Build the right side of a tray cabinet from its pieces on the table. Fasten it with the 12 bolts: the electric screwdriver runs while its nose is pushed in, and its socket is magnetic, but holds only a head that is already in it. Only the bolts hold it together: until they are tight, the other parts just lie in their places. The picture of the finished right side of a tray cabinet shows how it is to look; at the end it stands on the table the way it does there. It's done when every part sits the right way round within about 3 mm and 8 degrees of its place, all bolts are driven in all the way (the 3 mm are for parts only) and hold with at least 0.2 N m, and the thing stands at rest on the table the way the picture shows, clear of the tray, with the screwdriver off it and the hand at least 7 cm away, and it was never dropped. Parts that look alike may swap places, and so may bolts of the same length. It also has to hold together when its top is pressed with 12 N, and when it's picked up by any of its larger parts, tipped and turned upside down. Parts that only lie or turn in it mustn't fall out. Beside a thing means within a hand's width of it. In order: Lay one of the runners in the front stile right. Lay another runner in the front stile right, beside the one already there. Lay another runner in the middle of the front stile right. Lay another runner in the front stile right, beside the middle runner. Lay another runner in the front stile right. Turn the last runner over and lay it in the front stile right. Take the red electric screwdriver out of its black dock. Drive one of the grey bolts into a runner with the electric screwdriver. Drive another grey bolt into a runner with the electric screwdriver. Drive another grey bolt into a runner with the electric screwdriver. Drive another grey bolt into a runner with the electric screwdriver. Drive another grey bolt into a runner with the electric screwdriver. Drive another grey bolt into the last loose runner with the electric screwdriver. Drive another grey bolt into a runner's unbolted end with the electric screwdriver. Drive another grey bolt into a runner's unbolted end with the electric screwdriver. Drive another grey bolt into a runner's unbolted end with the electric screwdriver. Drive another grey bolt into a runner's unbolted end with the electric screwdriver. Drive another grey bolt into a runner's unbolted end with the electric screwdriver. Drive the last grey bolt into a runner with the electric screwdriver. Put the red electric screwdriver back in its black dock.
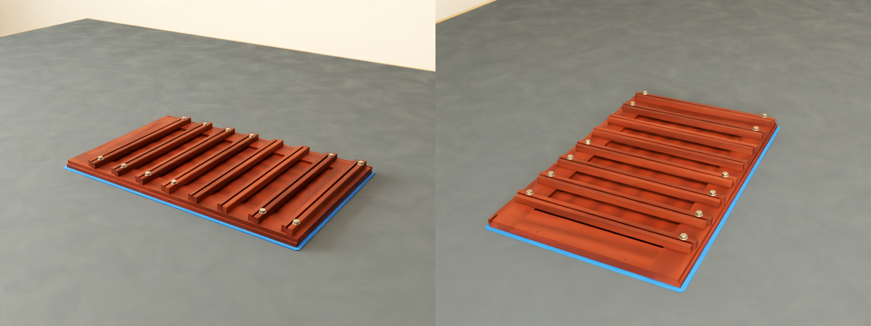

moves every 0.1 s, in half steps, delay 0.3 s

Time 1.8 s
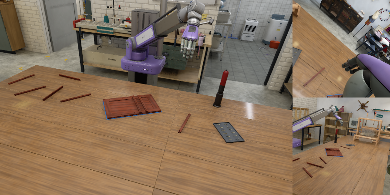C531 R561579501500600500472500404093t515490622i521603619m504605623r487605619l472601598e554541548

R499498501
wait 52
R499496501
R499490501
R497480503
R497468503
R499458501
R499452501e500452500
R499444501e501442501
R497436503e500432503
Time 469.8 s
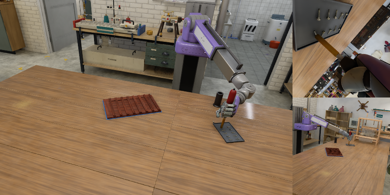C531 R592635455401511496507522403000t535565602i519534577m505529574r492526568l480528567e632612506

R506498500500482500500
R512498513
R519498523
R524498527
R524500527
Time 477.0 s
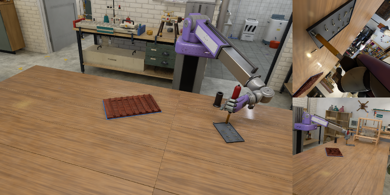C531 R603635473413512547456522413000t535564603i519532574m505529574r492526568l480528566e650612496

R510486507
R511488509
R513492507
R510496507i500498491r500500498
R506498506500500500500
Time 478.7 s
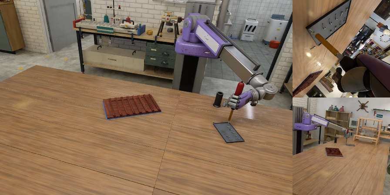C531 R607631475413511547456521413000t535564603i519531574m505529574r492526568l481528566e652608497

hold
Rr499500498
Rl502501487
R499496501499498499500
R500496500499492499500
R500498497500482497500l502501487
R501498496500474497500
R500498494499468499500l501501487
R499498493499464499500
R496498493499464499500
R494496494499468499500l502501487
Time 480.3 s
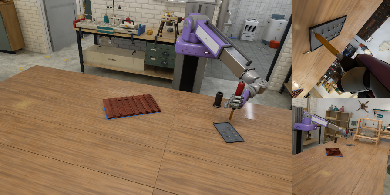C531 R606631470401511511492522403000t536564603i519532574m505529574r492526568l480528566e647608514

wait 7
R499498501
R499500501
hold
R500500503r500500499
Ri500498491
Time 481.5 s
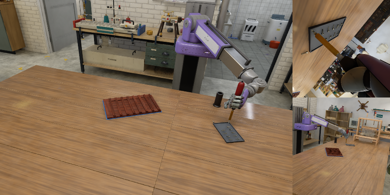C531 R606631470401511509493521403000t536564603i519532574m505529574r492526568l480528566e647608514

R499500501
R499500501
Rl503501487
hold
R499500501
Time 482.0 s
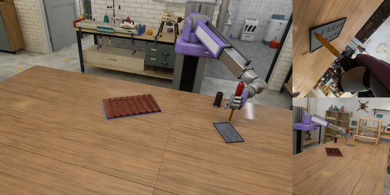C531 R606632470401511509493521403000t536564603i519531574m505529574r492526568l480528566e647608514

hold
R499500501l502501487
R499500501i501499491r500500498
hold
Rl502501487
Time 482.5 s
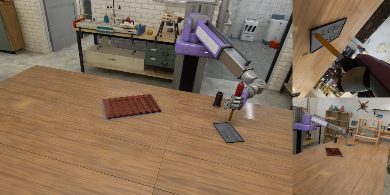C531 R606632470401512509493521402000t536564603i519531574m505529574r492526568l480528567e647609514

hold
hold
hold
hold
hold
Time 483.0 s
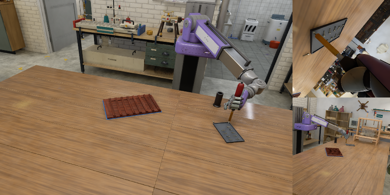C531 R606633470401512509493521403000t536564603i519531574m505529574r492526568l480528566e647609514

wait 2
R499494501
R499488501
R496484501
R493488501r499500498
R492492500
hold
R497496500
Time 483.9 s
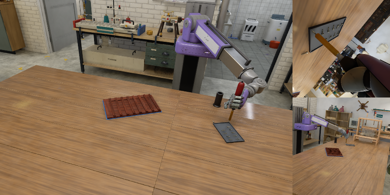C531 R606631470401512509493521403000t536564603i519531574m505529574r492526568l480528566e647608514

hold
Rr500500498
hold
hold
hold
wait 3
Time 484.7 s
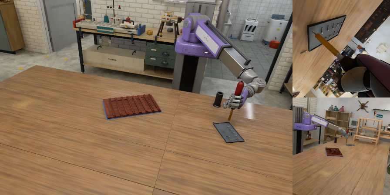C531 R605631469401511509493521403000t536564603i519531574m505529574r491526568l480528566e646607513

R499494501
R496486501
R484478504501504499500
R460472508501508499500r500500498
R436472512499514499500
R415474515499518499500
R406480521500522500500
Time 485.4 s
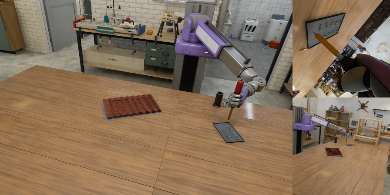C531 R602628470401511512491522403000t536564603i519531574m505529574r492526568l480528566e644605513

R399482525500522500500l501501487
R400482529500522500500
R400482532499522499500
R402484536499524499500l502501487
R402486539500524500500
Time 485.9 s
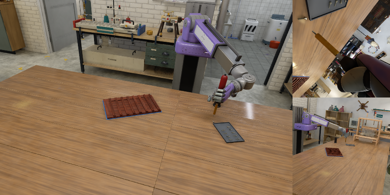C531 R579623476405511529474522406000t536564603i519531574m505529574r492526568l480528566e627601510

R404486545501524499500
R404488551500524500500
R404490556499524499500
R404492556500524500500
R406492558500524500500
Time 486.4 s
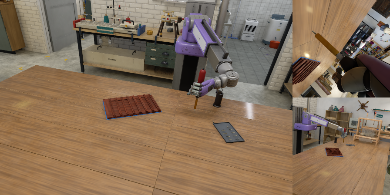C531 R555620487413511548455522413000t536564603i519531573m505529574r492526568l480528566e608598511

R407494559500524500500
R411496563499526499500
R418496565499526499500
R425498567499526499500
R428500569500524500500
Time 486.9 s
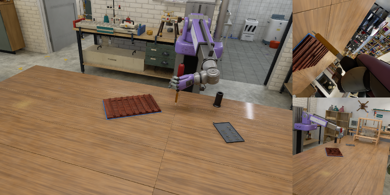C531 R533619502425511565438522425000t536564603i519531573m505529574r492526568l480528566e588597514

R428506572500524500500
R431510575500524500500
R432512579499526499500
R435510582499526499500
R441512582500526500500
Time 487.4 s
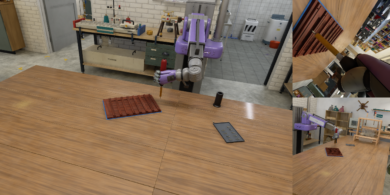C531 R515620519440511580423522440000t536564603i519531573m505529574r492526568l480528566e570598520

R446514580500524500500l502501487
R458516566500520500500
R472518541499512499500
R486518520499506499500
R496516507
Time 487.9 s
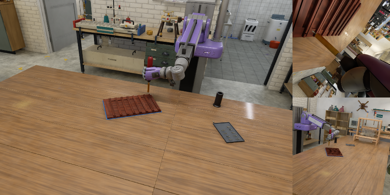C531 R502624539458510590412522457000t536564603i519531573m505529574r492526568l480528566e554601528

R500510503
hold
R500498500497500500500
hold
hold
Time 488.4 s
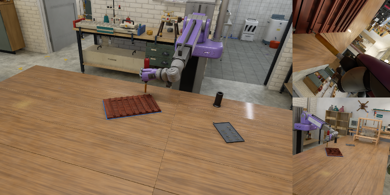C531 R500628542461510591411522459000t536564603i519531573m505529574r492526568l480528566e552604529

hold
hold
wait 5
R500498503499500501500
R500500503
R501500501500500503500i501500491
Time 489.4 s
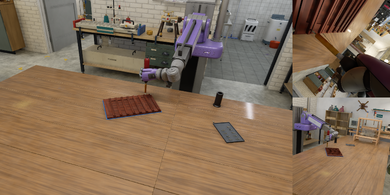C531 R500628541461511591411522459000t536564603i519531573m505529574r492526568l480528566e552604529

hold
hold
Ri501499491
hold
hold
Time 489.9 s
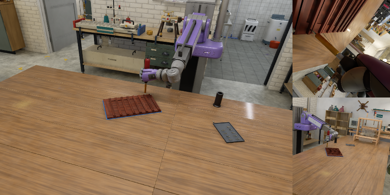C531 R500628541460510591411521459000t536564603i519532573m505529574r492526568l480528566e553605529

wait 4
R500500503
Rr500499498
Ri501498491
hold
hold
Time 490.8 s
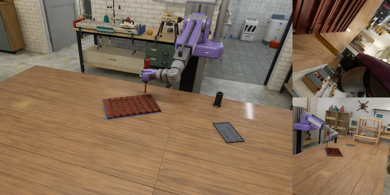C531 R500628542460510591411521459000t536564603i519532573m505529574r492526568l480528566e553605529

hold
hold
hold
R501500501r500500499
Ri500498492
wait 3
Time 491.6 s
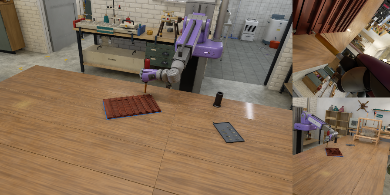C531 R500629542460510591411521459000t536564603i519531573m505529574r492526568l480528566e553606529

hold
Rr500501498
hold
hold
Rr499500498
hold
R499498501
hold
Ri501499492
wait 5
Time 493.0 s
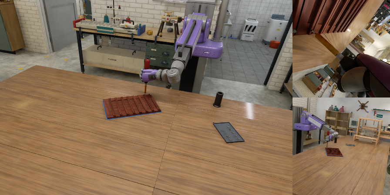C531 R500629542460510591411521459000t536564603i519531574m505529574r491526568l480528566e553606529

R500500503
hold
Rr500499499
R500496500
hold
R500498500
R500500503
Rr500500498
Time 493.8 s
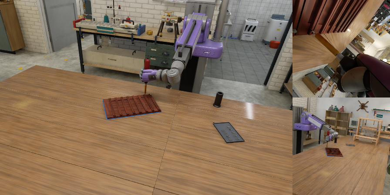C531 R500629541460510591411521459000t536564603i519531574m505529574r492526569l480528566e553606529

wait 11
R500500500
hold
R500498503r500501498
R500496503
hold
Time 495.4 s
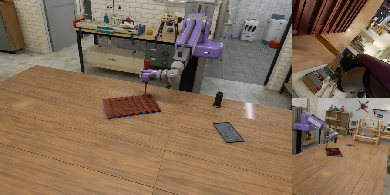C531 R500629542460510591411521459000t536564603i519531573m505529574r492526568l480528566e553606529

hold
hold
Ri500500492
Rr500500498
hold
hold
Ri501499492
Rr500499499
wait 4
R499500501
Ri501498493
R500498503r499500498
R501496501
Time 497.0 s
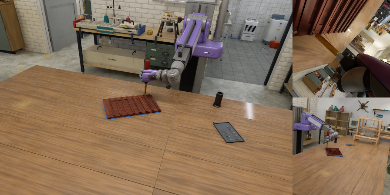C531 R500629542460510591411521459000t536564603i519532573m505529574r492526569l480528566e553606529

hold
R500498500
hold
hold
hold
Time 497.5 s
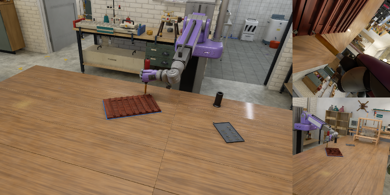C531 R500629542460509591411521459000t536564603i519531574m505529574r491526568l480528566e553606529

Rr500500498
hold
hold
hold
Rl501501487
R499496501
R497494503
R497492503
R500492503499500499500l502501487
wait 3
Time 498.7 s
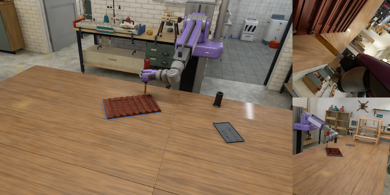C531 R500628542460510591411521459000t536564603i519531574m505529574r492526568l480528566e552606529

R499496501
Rr500501499
hold
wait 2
Rr500500498
hold
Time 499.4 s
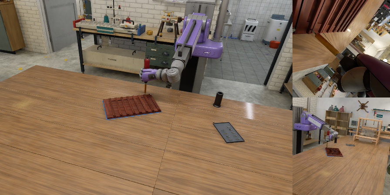C531 R500628542461510591411521459000t536564603i519531574m505529574r492526568l480528566e552605529

hold
hold
R501500501
hold
Rr500499498
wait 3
R499498501
hold
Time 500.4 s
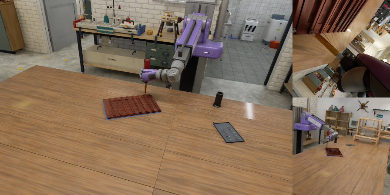C531 R500628542461510591411521459000t536564603i519531574m505529574r492526568l480528566e553605529

hold
R501500501
Ri500498492l502502487
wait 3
Rr499500499
hold
Ri501499493
hold
hold
Rl502501486
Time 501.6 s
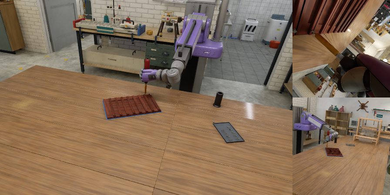C531 R500629542461510591411521459000t536564603i519531573m505529574r491526568l480528567e553606529

hold
Rr500500498
hold
R499498501l501501486
hold
hold
R500498503l502501486
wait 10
R500500500r501500499
hold
R500498503
R500496503
hold
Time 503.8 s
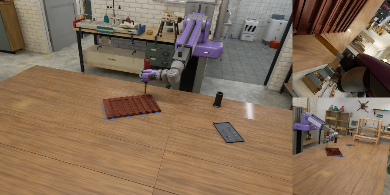C531 R500629542461510591411521459000t536564603i519531573m505529574r492526568l480528566e552606529

Rr499500498
Rl502501485
R500500503
hold
R499498501
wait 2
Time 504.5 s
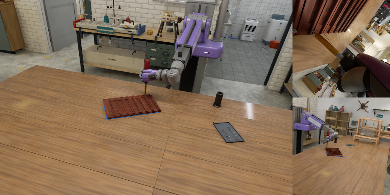C531 R500629542461510591411521459000t536564603i519531573m505529574r492526568l480528566e552606529

R501498501i501499494
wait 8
R499500501
hold
R500498503r500500499l501501486
hold
hold
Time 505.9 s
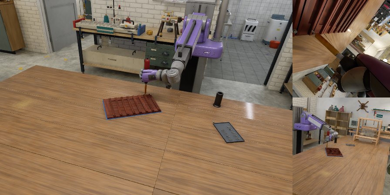C531 R500629542461510591411521459000t536564603i519531574m505529574r492526568l480528566e552606529

R500498500
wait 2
Rl502501485
hold
R500500503
hold
Ri501500493
Rr499500499
hold
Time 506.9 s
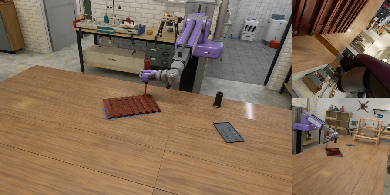C531 R500630542461510591411521459000t536564603i519531574m505529574r492526568l480528566e552606529

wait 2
R499496501i501499493
R499494501
R499492501
R499490501r500500499
R499488501
Ri500498494
hold
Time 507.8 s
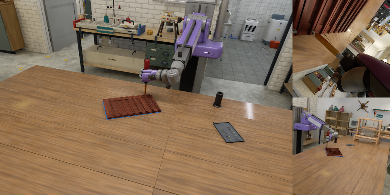C531 R500629542461510591411521459000t536564603i519532573m505529574r491526568l480528566e552606529

hold
hold
hold
hold
hold
hold
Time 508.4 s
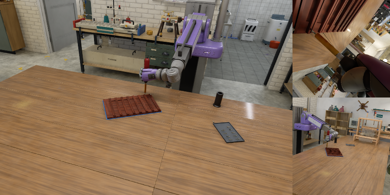C531 R500628542461510591411521459000t536564603i519531573m505529574r491526568l480528566e552605529

Rr500500498
Ri501498494
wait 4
R500500503
Ri501499493
hold
Rr501500499
Rl503501486
hold
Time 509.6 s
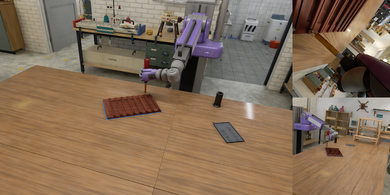C531 R500628542461510591411521459000t536564603i519531573m505529574r492526568l480528566e552605530

R500498500
Rr499500499l502502485
hold
Rl501501485
R500500503l502501486
hold
Rl502501486
Rr500500498
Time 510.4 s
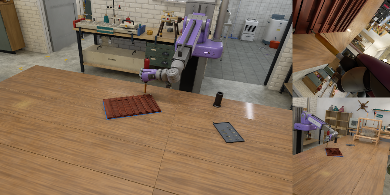C531 R500628542461510591411521459000t536564603i519531573m505529574r492526568l480528566e552605529

hold
hold
Ri501499494
hold
hold
Rl501501486
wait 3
Rl502501486
hold
Rr499500499
Rl501502485
hold
Rl502501486
R500500500
hold
R499498501
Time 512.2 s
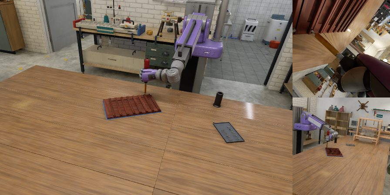C531 R500628542461510591411521459000t536564603i519531574m505529574r491526568l480528566e552605529

R500496503
Rr500500498
Ri500499494
hold
hold
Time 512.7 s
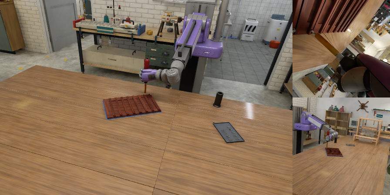C531 R500629542461510591411521459000t536564603i519531574m505529574r491526568l480528566e552606529

R499500501
hold
R500498503
R501496501r500500499
Ri501499494
hold
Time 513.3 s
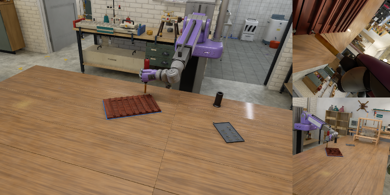C531 R500629542461510591411521459000t536564603i519531573m505529574r491526568l480528566e552606529

R499500501
hold
R500498503
hold
hold
